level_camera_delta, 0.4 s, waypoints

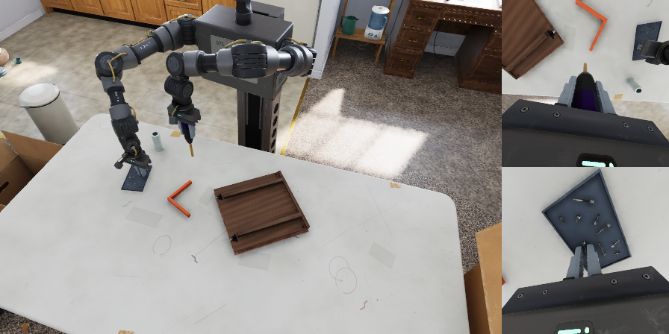R -480 1144 932, 0 100 0, -92 0 38, 9. L -232 865 904, 0 100 0, -89 0 45, 33. Base. Camera 1166, 1 76 65, 100 -1 0

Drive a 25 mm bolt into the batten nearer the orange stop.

R500507501500500500501 L500499500500500500467 B500500500
